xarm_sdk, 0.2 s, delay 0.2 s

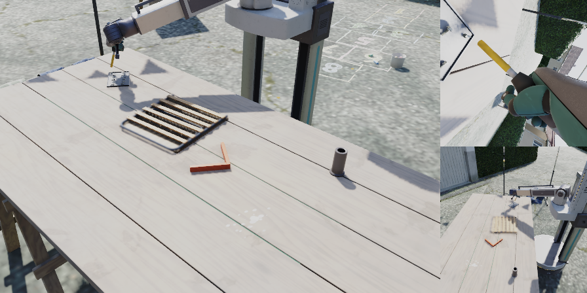R 471 -428 113, -87 -17 -47, 27 -95 -15, 0, tips 36 65 102, 19 31 75, 6 29 75, -8 25 73, -21 29 74. Base. Camera 1573 1208 853, -61 -56 -56, -68 73 1
arm.set_servo_cartesian([471.4, -428.0, 112.6, -162.1, 60.3, 31.3])
arm.set_gripper_position(0)
arm.move_thumb(36.3, 65.3, 101.7)
arm.move_index(18.8, 31.0, 75.4)
arm.move_middle(5.6, 28.6, 74.6)
arm.move_ring(-7.9, 24.6, 73.3)
arm.move_little(-21.0, 29.0, 73.7)
base.move(0.0, 0.0, 0.0)

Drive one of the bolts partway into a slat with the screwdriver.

arm.set_servo_cartesian([453.8, -414.1, 98.5, -168.5, 46.0, 16.5])
arm.move_thumb(34.1, 71.0, 98.5)
arm.move_index(19.2, 31.8, 57.5)
arm.move_middle(6.4, 30.5, 58.6)
arm.move_ring(-7.5, 26.6, 54.3)
arm.move_little(-17.3, 27.9, 46.7)
